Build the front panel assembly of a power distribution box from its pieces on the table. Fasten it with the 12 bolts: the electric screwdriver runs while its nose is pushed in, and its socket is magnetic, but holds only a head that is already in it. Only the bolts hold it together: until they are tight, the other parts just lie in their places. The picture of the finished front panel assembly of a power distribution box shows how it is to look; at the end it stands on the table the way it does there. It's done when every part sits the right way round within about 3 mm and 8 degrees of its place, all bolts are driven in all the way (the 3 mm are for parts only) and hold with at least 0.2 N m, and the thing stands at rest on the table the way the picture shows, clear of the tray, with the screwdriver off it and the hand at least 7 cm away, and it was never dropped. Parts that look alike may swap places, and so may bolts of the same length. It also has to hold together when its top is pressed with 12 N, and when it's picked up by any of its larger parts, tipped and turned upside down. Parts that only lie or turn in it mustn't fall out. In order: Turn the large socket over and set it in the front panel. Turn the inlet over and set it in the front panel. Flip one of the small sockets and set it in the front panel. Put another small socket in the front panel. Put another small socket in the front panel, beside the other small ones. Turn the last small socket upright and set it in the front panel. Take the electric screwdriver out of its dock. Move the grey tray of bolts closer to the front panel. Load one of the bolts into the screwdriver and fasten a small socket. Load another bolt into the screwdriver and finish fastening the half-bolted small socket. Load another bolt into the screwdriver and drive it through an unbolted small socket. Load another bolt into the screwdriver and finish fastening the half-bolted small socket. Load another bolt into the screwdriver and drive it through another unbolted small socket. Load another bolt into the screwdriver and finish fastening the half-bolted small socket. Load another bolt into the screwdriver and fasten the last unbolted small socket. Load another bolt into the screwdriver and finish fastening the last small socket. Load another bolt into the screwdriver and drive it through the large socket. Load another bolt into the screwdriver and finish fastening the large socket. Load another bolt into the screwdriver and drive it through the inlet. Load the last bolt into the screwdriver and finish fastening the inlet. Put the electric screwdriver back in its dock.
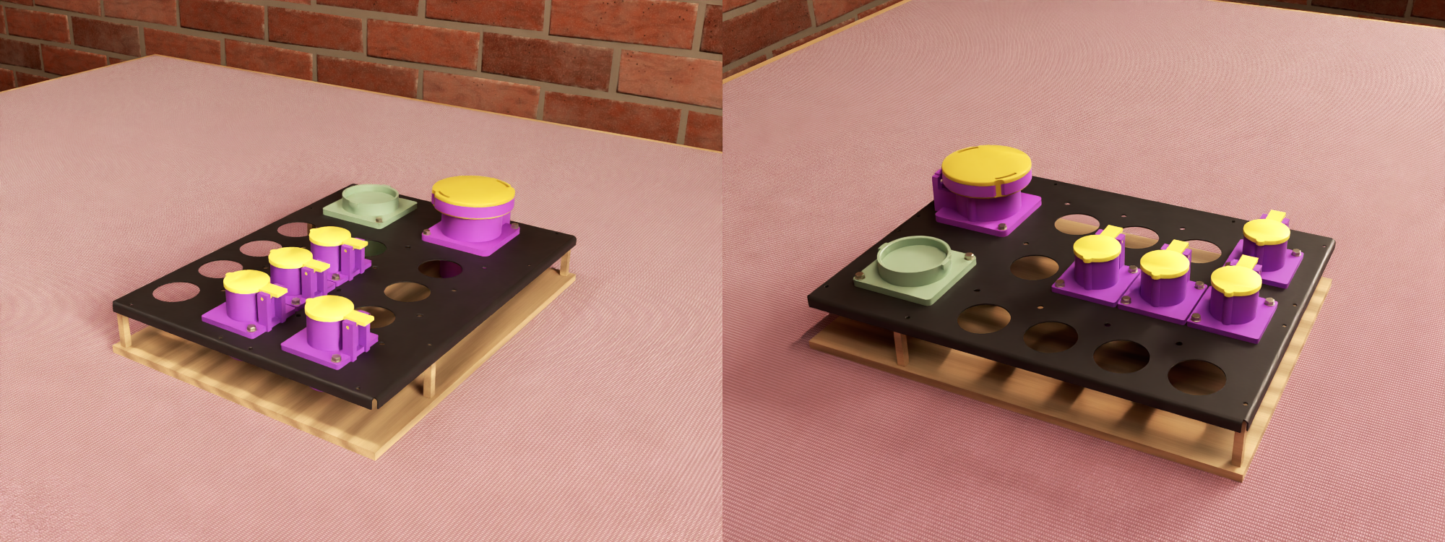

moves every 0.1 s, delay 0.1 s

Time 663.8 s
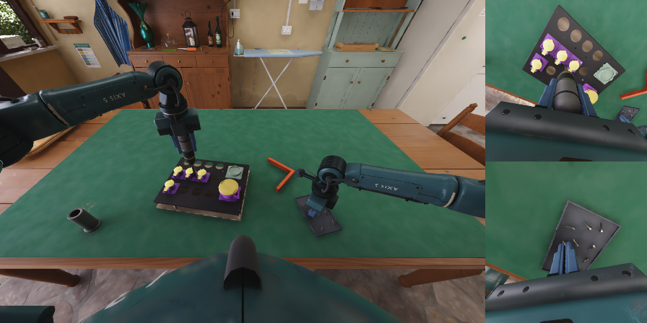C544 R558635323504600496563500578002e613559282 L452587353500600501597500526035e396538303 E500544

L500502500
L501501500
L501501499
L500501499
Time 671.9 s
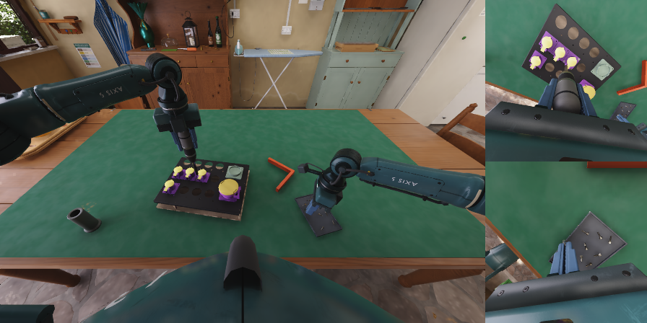C544 R551627321476597490533518593002e618557276 L456580351503600502597497525035e397535303 E500544

R484491495504480522500 L537480477502504494500
R484490495505481523500 L543485473502504492500
R485489495507482523500 L547490471502504492500
R485490496508483522500 L548493472502504492500
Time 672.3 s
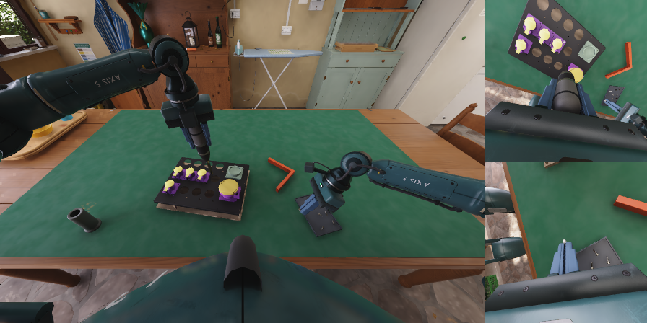C544 R544623319449585486500516599002e620559271 L472573341513599504597487519035e400533305 E500544

R487491496507485519500 L548496471503504492500e516498508
R489493496506488515500 L548499471503504492500
R493495497505492510500 L548501470503505492500
R496497499503496507500 L548502471503505492500
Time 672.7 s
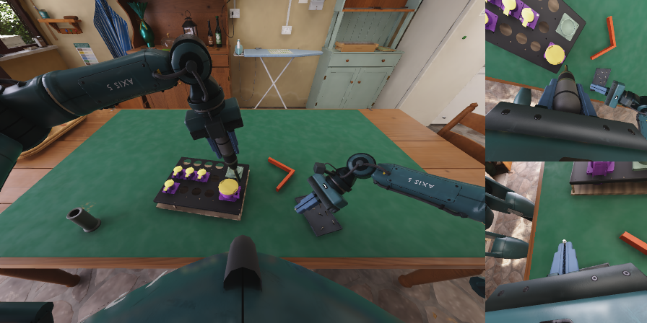C544 R538619318432571482477504597002e620561270 L492571328524597507596475512035e408533309 E500544

R498498499501498504500 L546505473503504492500
L544508475503503492500
L538511480502503493500
L532512484502503495500
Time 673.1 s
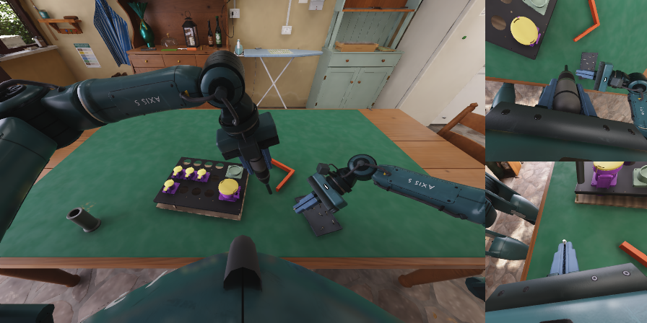C544 R538618318430568481474501597002e620561269 L511574317535593509593464506035e419536313 E500544

L523512490502502496500
L516511494
L509508498
L505505500
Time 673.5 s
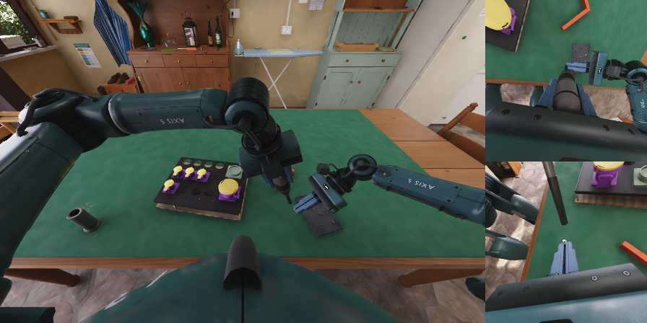C544 R538618318430568481474501597002e620561270 L520579313539591510592460503035e425538314 E500544

hold
hold
hold
hold
hold
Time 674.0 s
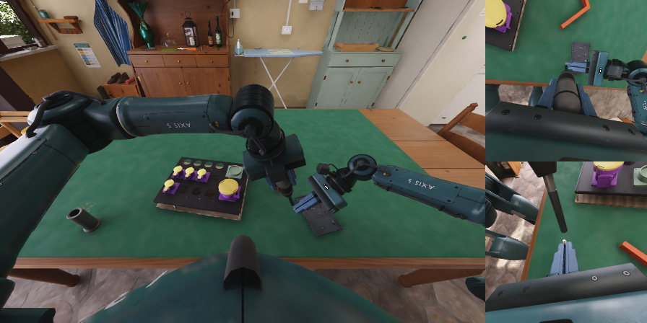C544 R538618318430568481474501597002e620561269 L521580313539591510592460503035e425539314 E500544

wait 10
L500500500
L502503498
L504506497501501499500
L505507497
L504507498
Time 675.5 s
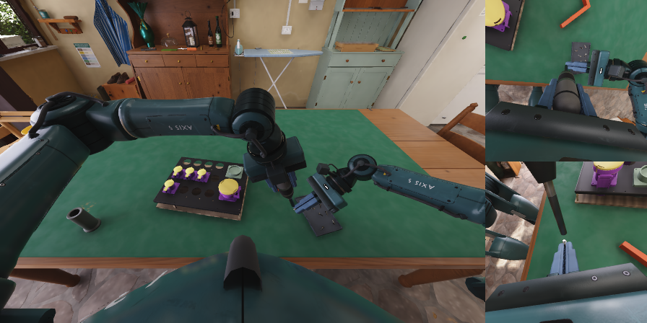C544 R538618318430568481474501597002e620561269 L522582313540591511592460502035e426540315 E500544

L503505499
L502504500
L502502500
L501501500
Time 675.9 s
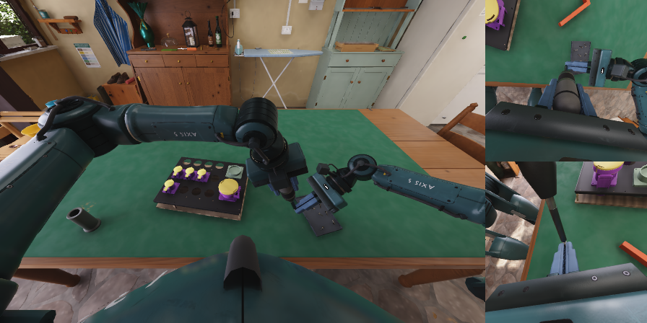C544 R538618318430568481474501597002e620561269 L523585312540591511592460502035e427541315 E500544

L499501500
hold
L499500499
L499500499
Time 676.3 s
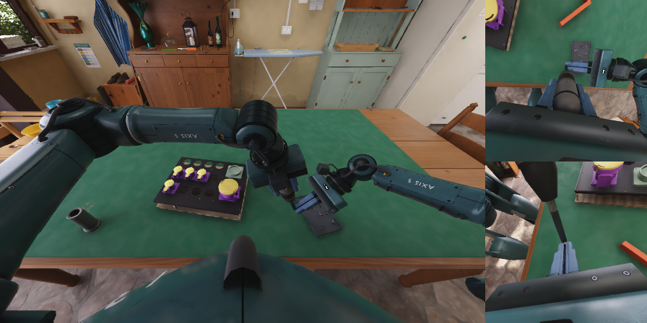C544 R538618318430569481475501597002e620561269 L523586312540591511591460502035e427541315 E500544

L499501499
hold
hold
L500500500499498500500
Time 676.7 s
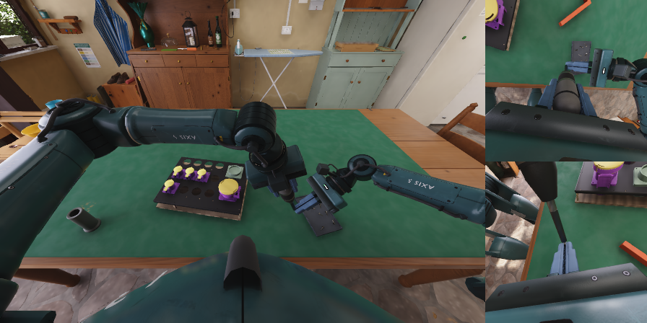C544 R538618317430569481474501597002e620561270 L523586312540591511591459502035e426542315 E500544

L499500500497493498500
L497501499495487495500
L495502498493483493500
L495502498493483493500
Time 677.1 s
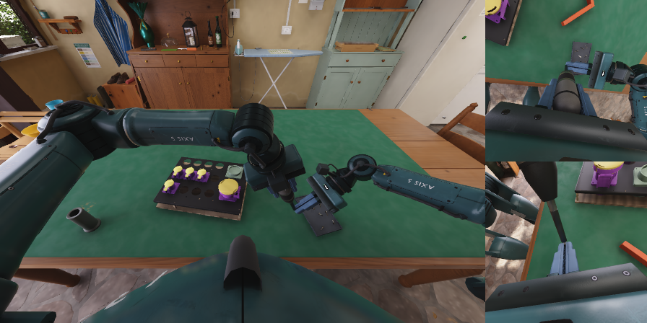C544 R538618318430569481474501597002e620561270 L522586312543589512588455516035e423544314 E500544

L496502498492483494500
L497502499492484494500
L498501499491484495500
L499499500491484497500
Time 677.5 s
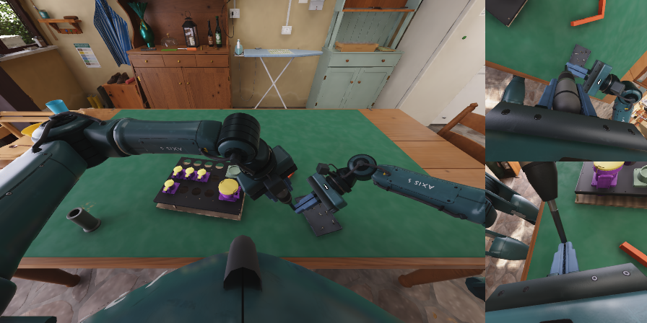C544 R538618317430568481474501597002e620561270 L521587311549586513576450541035e419548313 E500544

L500499500491483498500
L501499500491484498500
L500499500491484498500
L500499500490484498500
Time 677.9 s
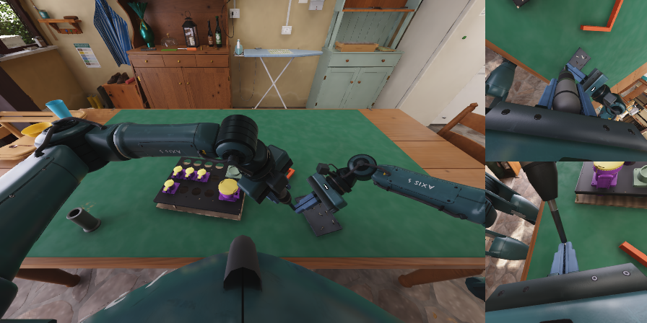C544 R538618317430568481474501597002e620561270 L521587312549586513562455565035e420550313 E500544

L500499500490484498500
L500499500491484498500
L499499499491483498500
L499499500491484497500
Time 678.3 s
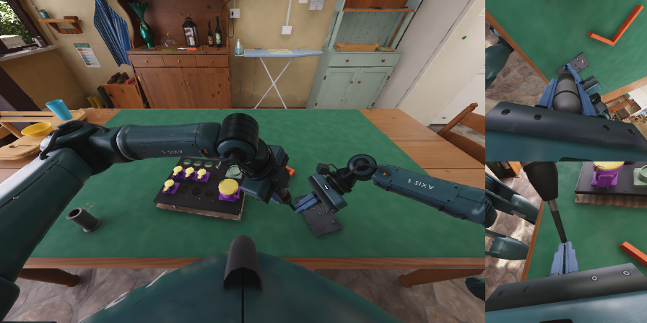C544 R538618317430568481474501597001e620561270 L521587312548587513542464583035e420552313 E500544

hold
L500499500498497500500
hold
hold
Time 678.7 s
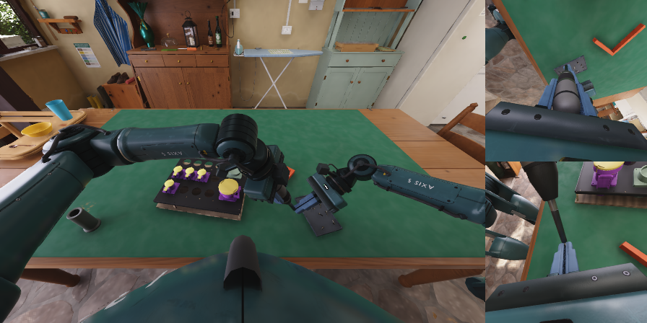C544 R538618317430568481474501597002e620561269 L521587312548586513532469590035e421553312 E500544

hold
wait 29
R500500500500500500514
R500500500500500500507
hold
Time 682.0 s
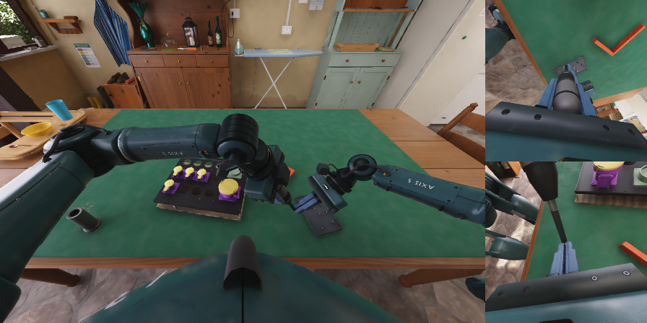C544 R538618318430568481474501597006e620561270 L521587312548587513532469590035e421553313 E500544

hold
R500500500
R501499501
R503498501499501499500
R506497502497504497500 L499497500
R509497503495507495500e502491500 L497494500
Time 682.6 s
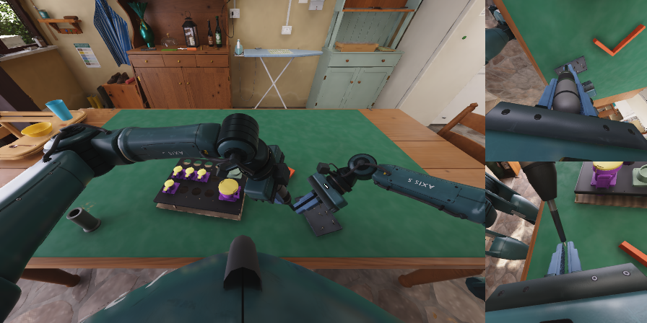C544 R538618318430569481476502597008e620561269 L521587312548587513532469590035e421552313 E500544

R511498504492510492500 L493491502501501500500
R511500504490513489500 L487488505501503502500
R512504504487517487500 L481485511502506504500
R512505505486520486500 L474482517503508506500
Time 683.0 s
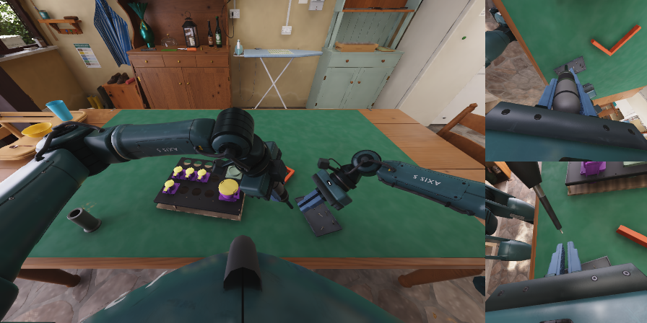C544 R543618319436575483493517598008e621558270 L517584313547588512535469588035e417549312 E500544

R512505505486521485500 L467481523504511508500
R512505504487522485500 L461484527504513510500
R512506505488523485500 L457487531504515510500
R513505505489523485500 L456491532503516511500
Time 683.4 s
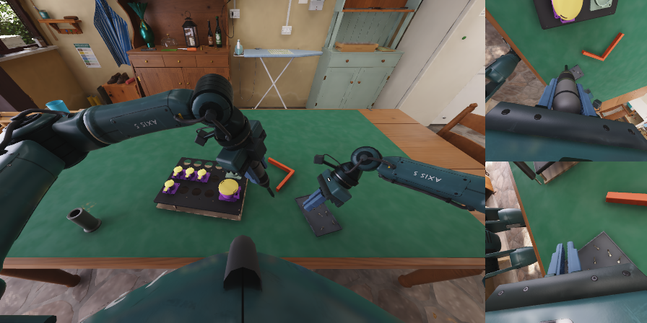C544 R549620321449584485529533590008e621556271 L503577323537592510553470579035e408543309 E500544

R513505505489524485500 L456494533503516511500
R513504505491525486500 L456496534503516511500
R513505505492525486500 L456499534502516510500
R513505505493525486500 L455501534502516510500
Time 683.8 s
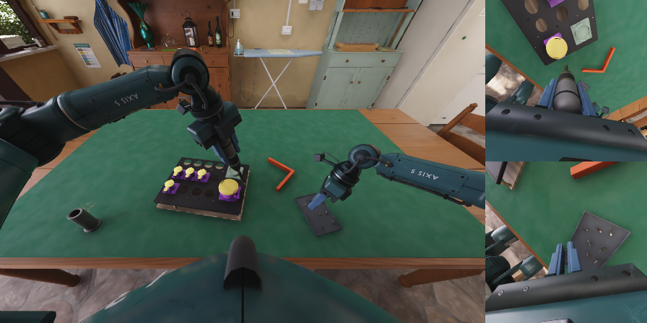C544 R554622323462592488564535568008e620554273 L484575337524597506574477563035e402540307 E500544

R512505505493526486500 L455502535501517510500
R512504504494526486500 L455504534501517510500
R513504505496526487500e497495506 L457506532500516510500
R513504505497526487500 L461509529500515509500
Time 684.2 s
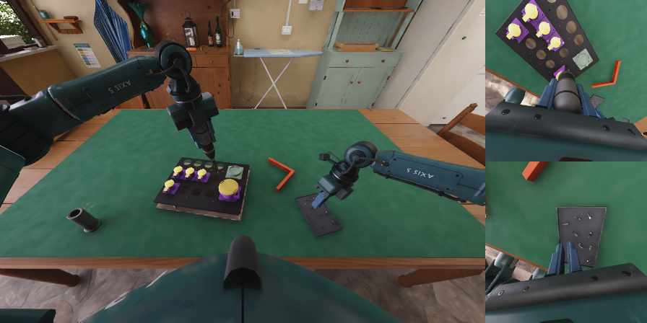C544 R560624325478597490590524536008e619553275 L465577352511599503590489543035e401539306 E500544

R512504505498527487500 L468513524500512508500
R511506504499526488500 L476516519500510506500
R510508503500522490500 L485515513499507504500
R509509503500518492500 L492513508500504502500
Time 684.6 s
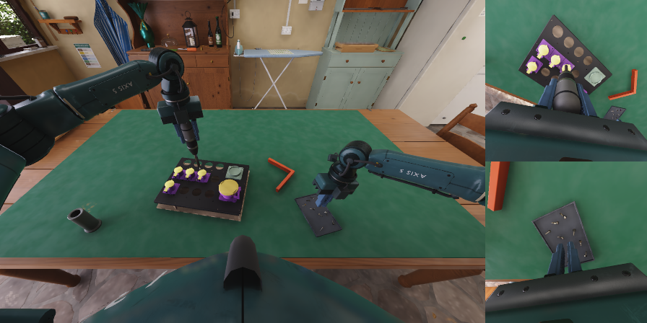C544 R565627327493600494600507499008e618554278 L452583361502600501596498527035e402540306 E500544

R506510503500513494500 L496510504
R504509502500508496500 L498506501
R502508500
R501505499500501500500
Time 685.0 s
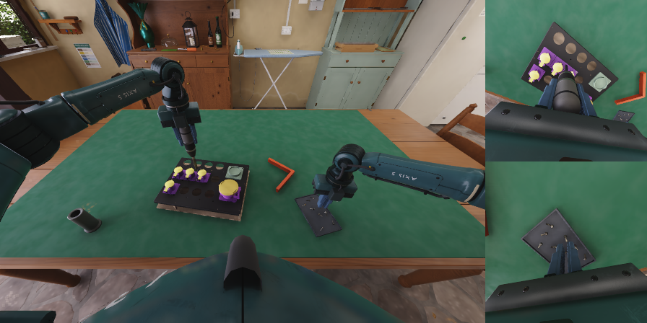C544 R567630328499600494598500483008e617555279 L451587363501600501597499525035e402541306 E500544

hold
R500501500
hold
R500500500
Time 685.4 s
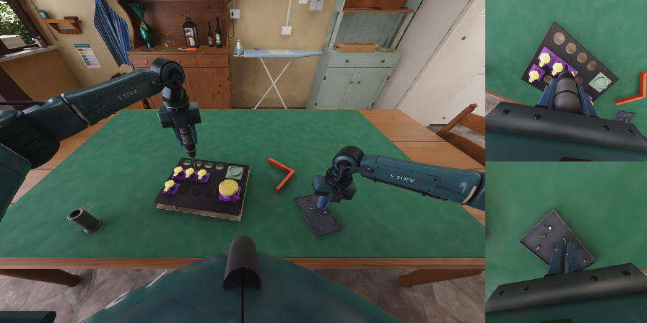C544 R567632328499600494598500482008e617556279 L451587363500600501597499525035e402541306 E500544

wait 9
L500499500
hold
hold
hold
hold
R500502500500502500500
R500504499500503499500
R500504499
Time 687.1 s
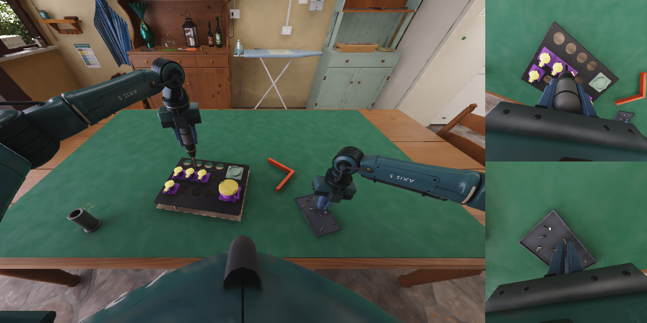C544 R567632328499600494598500480008e617556279 L451587363500600501597499525035e402541306 E500544

R499503499
R500503500
R500504500
R500503500
